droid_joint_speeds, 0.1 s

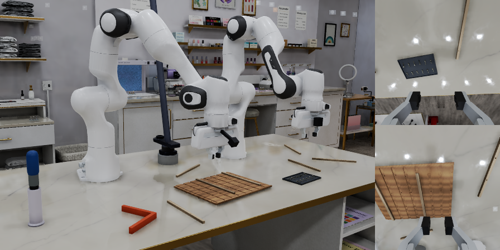R joints 19 10 13 135 -4 36 30, 497 -93 160, -1 -1 -100, 8 -100 1, 22. L joints -6 -5 -6 150 -1 35 -14, 480 444 181, 0 0 -100, 6 100 0, 52. Camera 1574 -923 509, -82 54 -17, 55 84 1

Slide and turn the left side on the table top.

[0.22, 0.28, 0.07, 0.14, -0.14, -0.41, 0.34, 0.73, -0.20, 0.15, -0.26, 0.25, 0.03, -0.39, -0.55, 0.35]
